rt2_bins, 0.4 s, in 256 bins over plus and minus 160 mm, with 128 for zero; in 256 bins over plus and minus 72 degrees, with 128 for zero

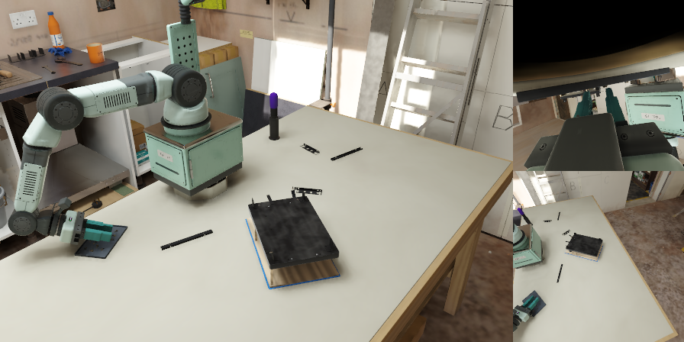R 22 -389 33, 54 74 -39, -81 59 0, 28. Camera 1074 -875 838, -59 64 -50, 75 66 -3

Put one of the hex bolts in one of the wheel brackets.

0 129 129 124 128 128 125 221
